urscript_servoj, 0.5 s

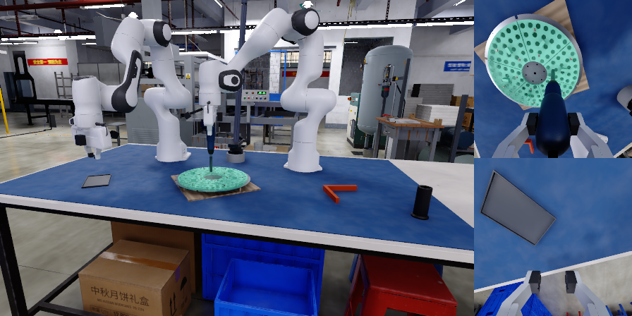R joints 2 12 -8 137 3 31 11, 559 -422 135, 0 0 -100, 34 94 0, 30. L joints 9 -2 47 141 1 40 -21, 330 -35 209, 1 0 -100, -97 -25 -1, 36. Camera 1406 326 380, -95 -21 -24, -22 97 1
servoj([0.0312, 0.2060, -0.1464, 2.3894, 0.0565, 0.5497, 0.1848]) # right
rq_move(159) # right
servoj([0.1612, -0.0336, 0.8136, 2.4530, 0.0203, 0.7033, -0.3579]) # left
rq_move(141) # left

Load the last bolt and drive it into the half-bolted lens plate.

servoj([0.1605, -0.0299, 0.8132, 2.4603, 0.0153, 0.6901, -0.3558]) # left
rq_move(170) # left
